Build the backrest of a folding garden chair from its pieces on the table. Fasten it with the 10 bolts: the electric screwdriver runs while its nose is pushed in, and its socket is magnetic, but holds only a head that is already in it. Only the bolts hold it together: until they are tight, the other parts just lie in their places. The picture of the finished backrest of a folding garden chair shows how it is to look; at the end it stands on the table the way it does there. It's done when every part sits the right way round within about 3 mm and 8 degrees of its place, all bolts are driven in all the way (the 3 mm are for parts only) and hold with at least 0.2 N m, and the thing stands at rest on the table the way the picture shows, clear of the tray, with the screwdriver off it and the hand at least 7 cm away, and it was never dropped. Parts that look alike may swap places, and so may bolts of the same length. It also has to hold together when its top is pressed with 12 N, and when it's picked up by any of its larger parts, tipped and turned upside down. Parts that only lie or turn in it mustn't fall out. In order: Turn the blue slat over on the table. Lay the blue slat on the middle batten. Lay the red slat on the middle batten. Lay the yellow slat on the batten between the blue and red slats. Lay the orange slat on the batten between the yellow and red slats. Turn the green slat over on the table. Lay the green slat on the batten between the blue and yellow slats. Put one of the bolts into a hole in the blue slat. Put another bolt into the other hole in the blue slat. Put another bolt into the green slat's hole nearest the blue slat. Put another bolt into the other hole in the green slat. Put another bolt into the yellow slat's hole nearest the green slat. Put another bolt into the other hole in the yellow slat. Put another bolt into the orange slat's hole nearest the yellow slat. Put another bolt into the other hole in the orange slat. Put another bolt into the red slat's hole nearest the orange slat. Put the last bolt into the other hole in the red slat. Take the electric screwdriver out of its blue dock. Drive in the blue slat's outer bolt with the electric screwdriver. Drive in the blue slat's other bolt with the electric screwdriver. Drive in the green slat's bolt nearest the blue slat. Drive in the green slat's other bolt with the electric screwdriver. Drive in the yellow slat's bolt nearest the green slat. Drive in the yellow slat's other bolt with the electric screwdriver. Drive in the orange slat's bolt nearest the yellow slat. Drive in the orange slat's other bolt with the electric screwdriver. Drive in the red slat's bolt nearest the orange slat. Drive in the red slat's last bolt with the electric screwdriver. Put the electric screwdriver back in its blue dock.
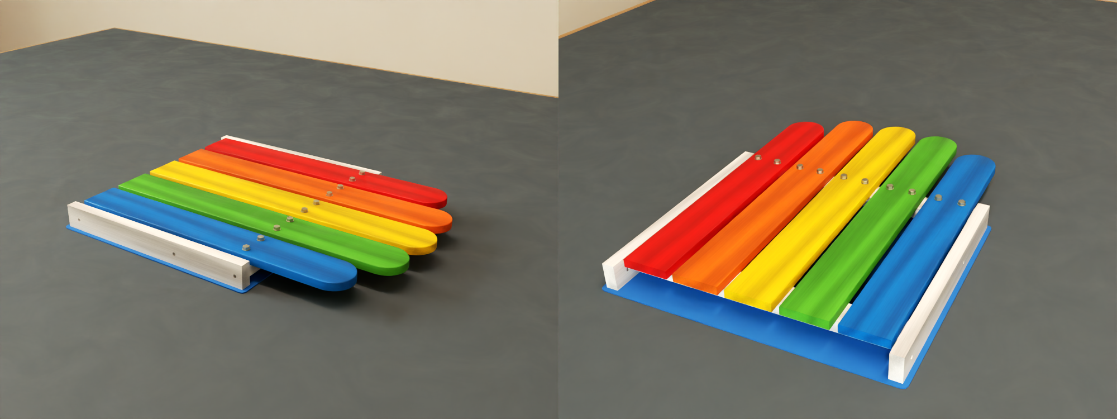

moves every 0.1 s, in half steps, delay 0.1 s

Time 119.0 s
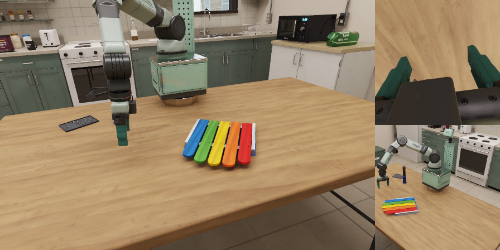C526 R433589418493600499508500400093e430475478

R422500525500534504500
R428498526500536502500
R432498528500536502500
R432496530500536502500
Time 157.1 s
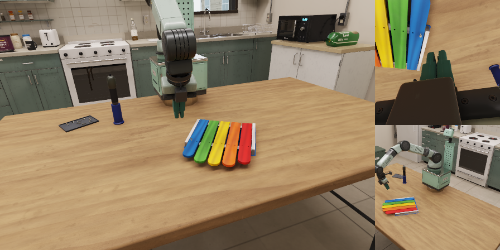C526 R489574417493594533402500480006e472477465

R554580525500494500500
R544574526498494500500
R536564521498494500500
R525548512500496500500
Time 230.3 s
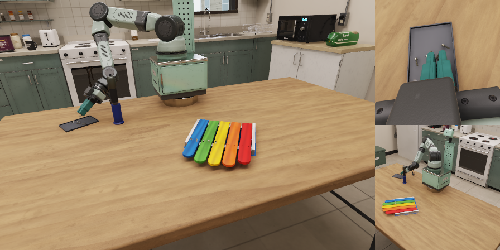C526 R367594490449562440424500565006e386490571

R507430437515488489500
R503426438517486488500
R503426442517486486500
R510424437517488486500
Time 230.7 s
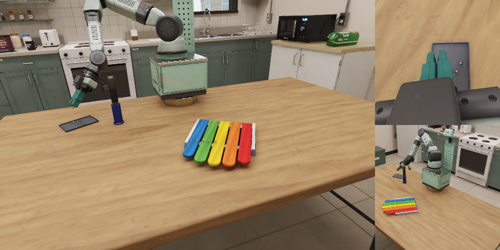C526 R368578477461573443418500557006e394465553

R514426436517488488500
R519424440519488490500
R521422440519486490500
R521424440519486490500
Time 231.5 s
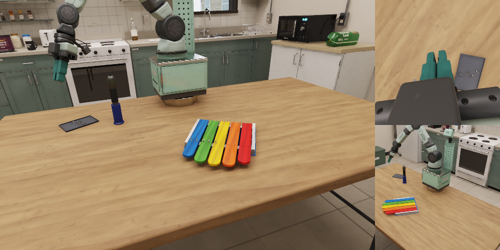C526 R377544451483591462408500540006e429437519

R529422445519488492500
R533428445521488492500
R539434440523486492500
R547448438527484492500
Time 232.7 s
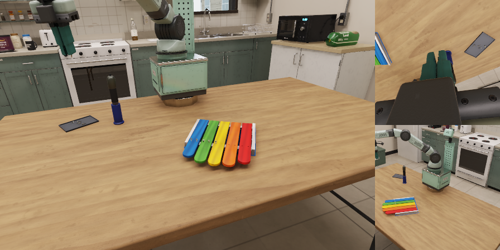C526 R417520415501598521400500508006e445461479

R598504495522492498500
R598504499516492499500
R598504497510492499500
R600502491504492500500
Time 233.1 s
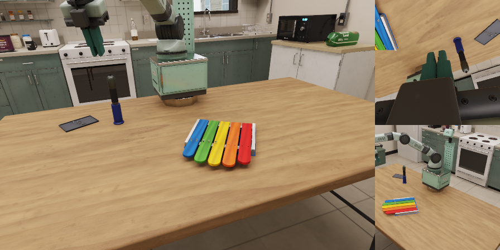C526 R441521414500594533400499501006e455463474

R597506485502492498500
R589518482500492498500
R582534479500492500500
R574548475500494500500
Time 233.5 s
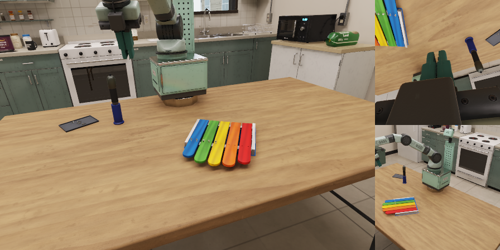C526 R459525410498594534400499496006e465464472

R570562474500494498500
R566568476500494500500
R567572480498494500500
R569578488498494500500
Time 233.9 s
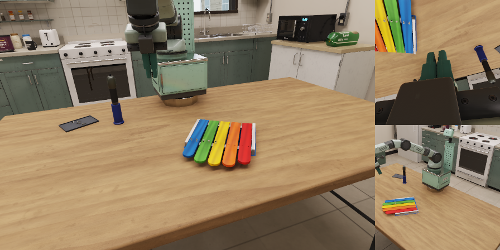C526 R476542405496594533400500491006e473474466

R568578496500494500500
R568578500500494500500
R565572504500494500500
R569574512500494498500
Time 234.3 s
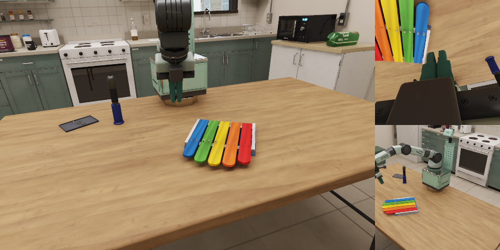C526 R489556405495594533401499487006e481481464

R574576518500494498500
R570576522498494500500
R562570523498492500500
R565572526500492500500
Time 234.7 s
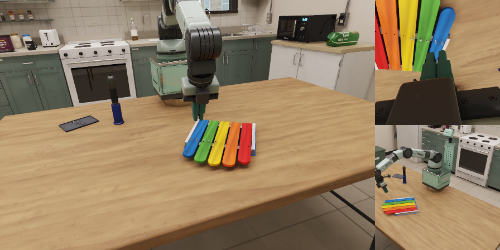C526 R504573410493594533402500481006e490486463

R565568526500494500500
R565564526500494500500
R558558523500492500500
R546552520
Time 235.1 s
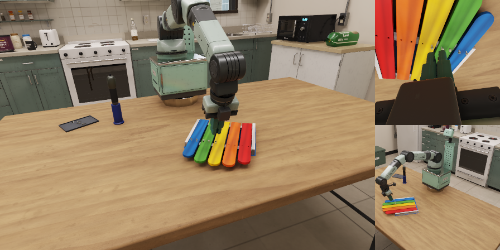C526 R518587415491594533403499476006e498494463

R533544515500496498500
R519532506
R508520503
R502512502
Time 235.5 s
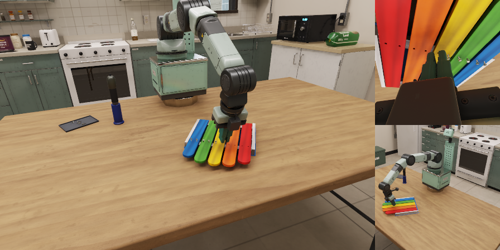C526 R523595417491594532403500474006e501499464

R500508502
hold
hold
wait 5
R498502502
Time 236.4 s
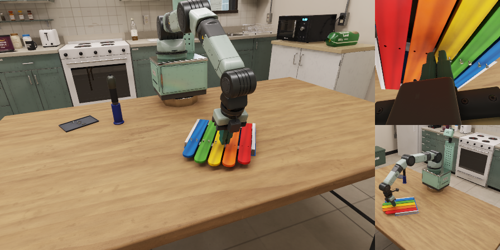C526 R523596418491594532403500474006e501499463

R499506506
R499506506
R498504504
R498504502
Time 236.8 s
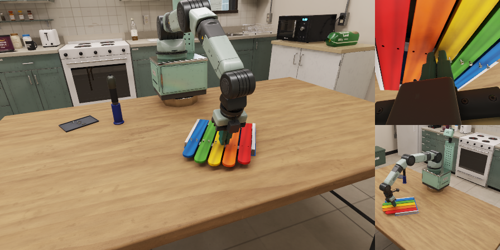C526 R523597419491594532403500474006e501498464

R498504500
R500506500
R500506500
R500506500
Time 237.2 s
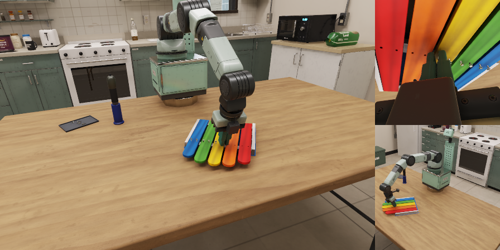C526 R522598419491594533403500474006e501499463

hold
R500502500
R500502500
hold
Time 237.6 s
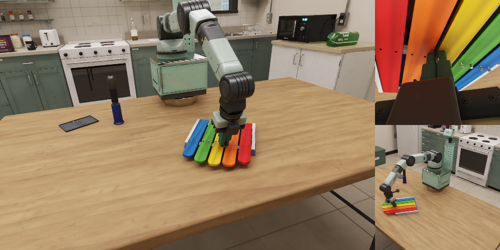C526 R522599419491594532403500474006e501500463

hold
hold
hold
hold
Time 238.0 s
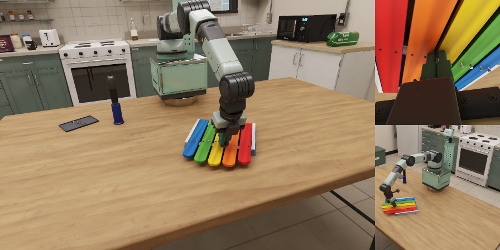C526 R522599419491594532403500474006e501500463

hold
hold
hold
hold
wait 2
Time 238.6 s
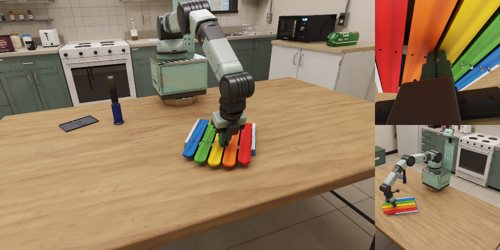C526 R522599419491594532403500474006e501500463

hold
hold
hold
hold
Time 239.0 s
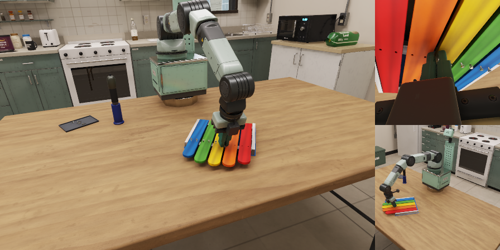C526 R522599419491594532403500474006e501500463

hold
hold
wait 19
R500500500500500502515
R500500500500500502505
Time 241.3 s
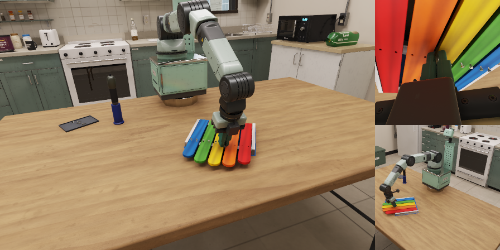C526 R522599419491594533403499474007e501500463

hold
hold
R500498500
R498492498500502498500
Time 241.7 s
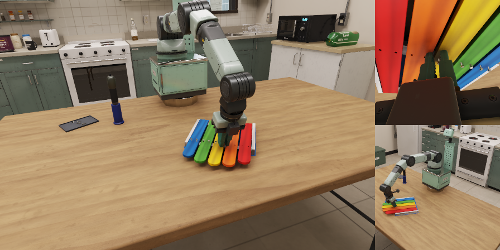C526 R522599419491594533403499474011e501500463

R492482497498504498500
R477478494496510500500
R463478491496518500500
R446480485496524498500
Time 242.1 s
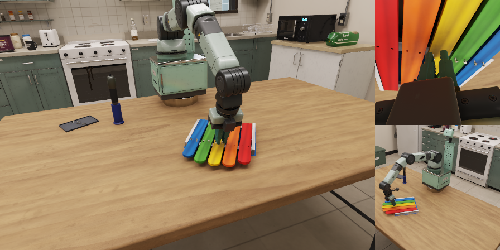C526 R516594417495595531401499484011e498494463

R434482480494530499500
R424488483492534501500
R421492489492534501500
R419494491492536501500
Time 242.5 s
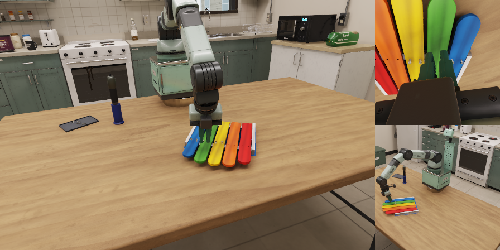C526 R502592414501596526400499506011e487487463

R419498493490536501500
R423502493490534501500
R425502493492534503500
R425502497492536503500
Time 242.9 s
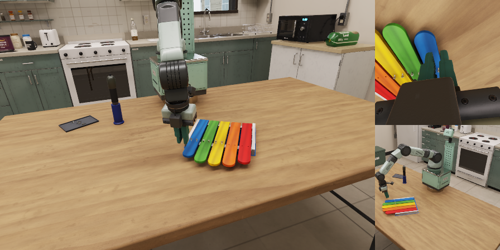C526 R484592412506598519406500533011e477481463

R428500500492534503500
R426498505492534505500
R426496507494534505500
R424496507494536505500
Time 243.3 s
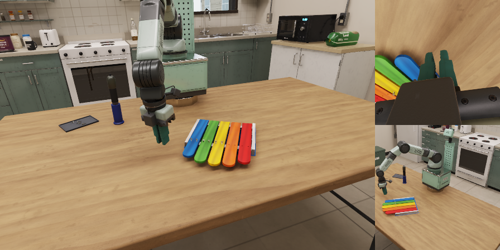C526 R468591413507599511418500557011e469477465

R425498511492536505500e463482511
R425500513493534507500
R423502513495534507500
R427504516497534506500
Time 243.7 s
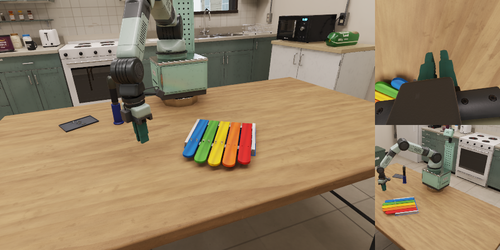C526 R451591415505600504436500577011e462473467

R430502520495534507500
R432500522495534508500
R432498524497536508500
R434498526497536508500
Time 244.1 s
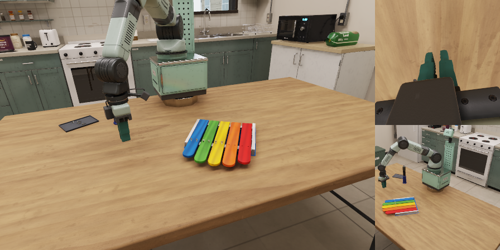C526 R436592420500600500459500591011e457471469

R432500526497534508500
R434500528499534508500
R432502530499536508500
R433502532499536508500
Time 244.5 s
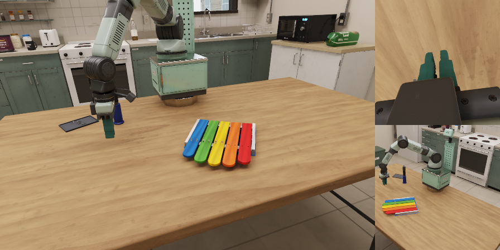C526 R421592427494600499486500599011e454470470

R437500534499534508500
R435500536501534510500
R437500538501534508500
R437500542501534508500
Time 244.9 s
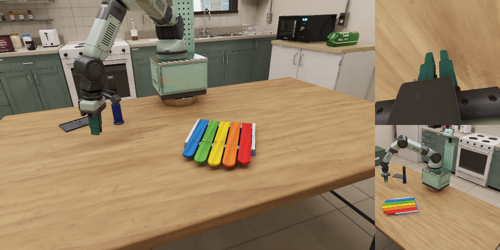C526 R407592434488599501512500599011e451471471

R436498548503534510500
R438498550503534510500
R440498549503536508500
R444498545503536508500
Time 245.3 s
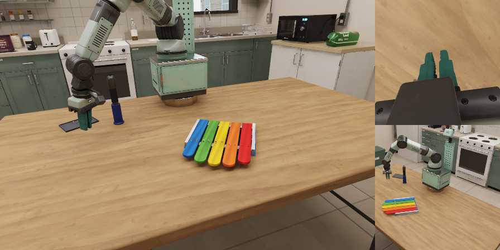C526 R393591445483598507538500592011e448473471

R444500545505534508500
R446500549505534508500
R449498555505536508500
R453500554505534508500
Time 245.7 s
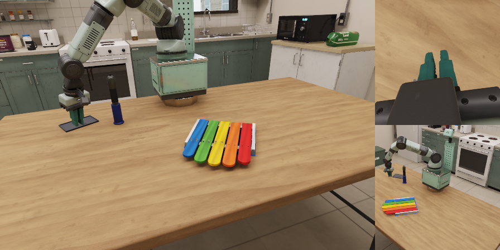C526 R380591457480597516564500577011e445476470

R457502554507534505500
R457502556507536505500
R457502556507536505500
R457500556507534505500
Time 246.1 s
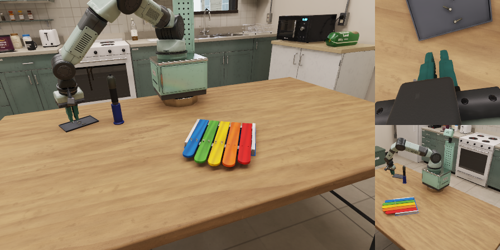C526 R370592470482595526582500557011e441481470

R459502558508534505500
R461510562508534505500
R467520561506534503500
R471524555506532501500
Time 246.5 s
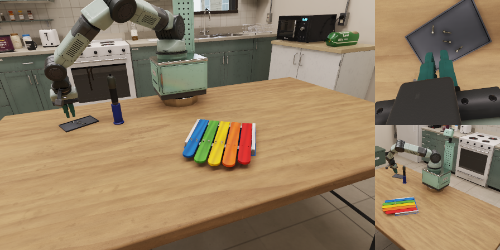C526 R363594481487593534593500536011e434488470

R474524544506526501500
R481518532504518502500
R490510519504510502500
R495506510502506502500
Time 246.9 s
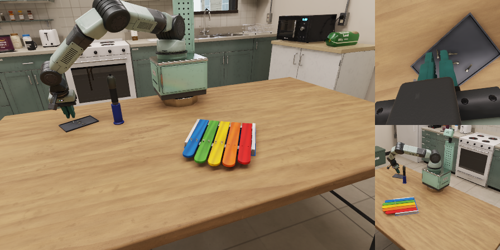C526 R359598489491591540598500522011e429495472

R498502504
hold
hold
hold
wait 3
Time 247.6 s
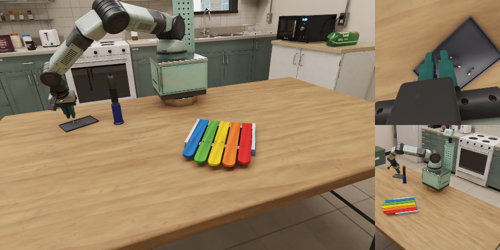C526 R358598489491591540598500521011e429495472

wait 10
R500500500502500500500
R500502500510500501500
R500504500516500503500
R502506498523500506500
R500504498527500508500
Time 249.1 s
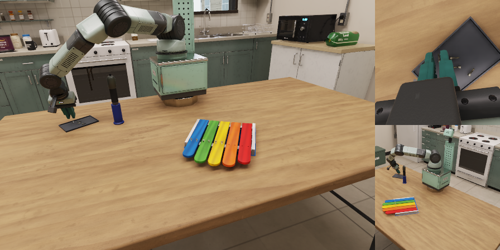C526 R358598489490588547598500520011e432502469

R500504500531500507500
R500504500533500505500
R500506500533500505500
R500506500531500507500
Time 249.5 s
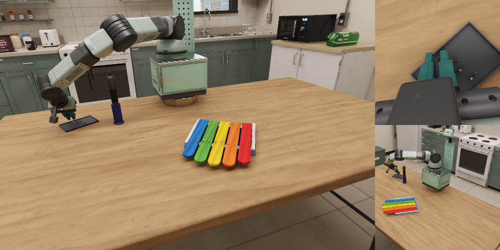C526 R358599489486574566598500520011e435516467

R500508500527500506500
R500508500520500504500
R500508500514502503500
R500508500508500501500
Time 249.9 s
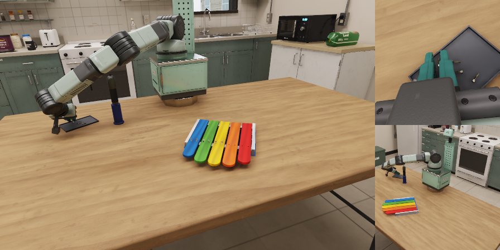C526 R359601489484560579598500520011e434527468

R500508500504500502500
R500506498
R500504500
hold
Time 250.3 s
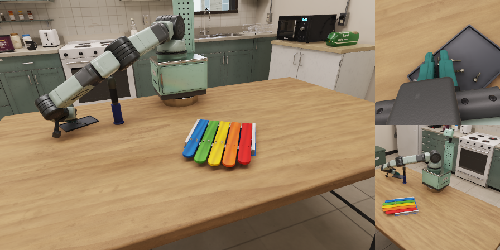C526 R358602489483557580598501520011e434529469

hold
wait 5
R500500500500500500489
hold
hold
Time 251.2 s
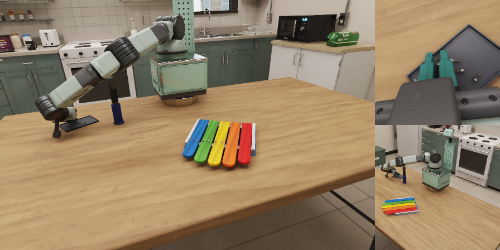C526 R358603489483557580598501520006e434529469

hold
hold
R502492498500498500500
R503482494498496498500
R513470487496492498500
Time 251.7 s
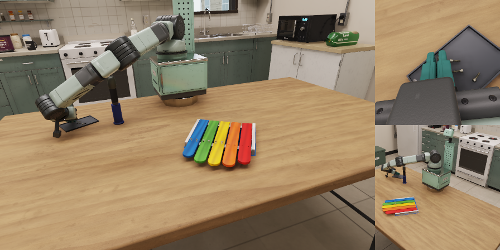C526 R359601488483558580598500521006e435527468

R522466478494488499500
R537466465490480497500
R550468455486474495500
R558476451486472495500
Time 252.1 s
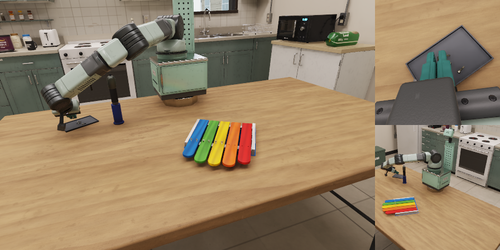C526 R368593480471565570593501538006e449514462

R560484449485470493500
R562494448485468491500
R564498450485468491500
R566502450487470489500
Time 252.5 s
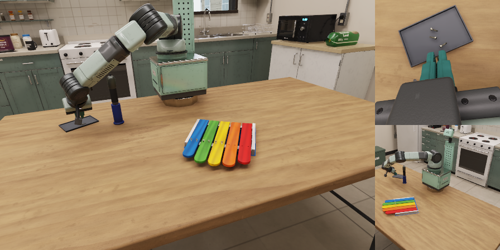C526 R380591470461573556582501557006e466501459

R564502450487470489500
R566500450487468489500
R568498454487470487500
R568498456489470487500
